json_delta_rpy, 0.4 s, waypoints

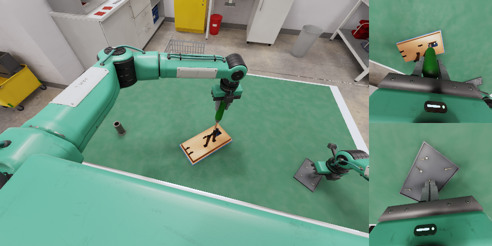R 486 -552 15, 0 0 -100, 15 -99 0, 2. L 607 -42 251, 2 1 -100, 34 -94 0, 33. Base. Camera 126 14 777, 56 14 -82, 23 -97 0

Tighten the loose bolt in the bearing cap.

{"right": {"position": {"x": -0.1, "y": 0.1, "z": -0.4}, "rotation": {"roll": 0.0, "pitch": -0.1, "yaw": 0.0}, "grip": 0.00}, "left": {"position": {"x": -0.5, "y": 0.2, "z": -3.4}, "grip": 0.21}}
